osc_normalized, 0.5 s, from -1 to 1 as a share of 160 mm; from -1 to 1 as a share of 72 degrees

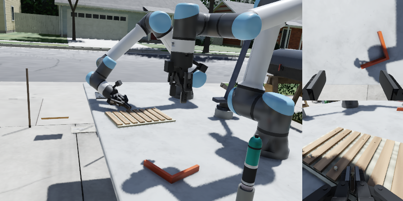R 534 -109 41, -60 70 -39, 77 64 -2, 5. L 480 399 231, 0 0 -100, -1 100 0, 85. Camera 846 1185 443, -31 -91 -26, -95 31 7

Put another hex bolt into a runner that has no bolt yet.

[0.000, 0.000, 0.000, 0.002, 0.001, 0.000, 0.51, 0.000, 0.000, 0.000, 0.000, 0.000, 0.000, -1.00]
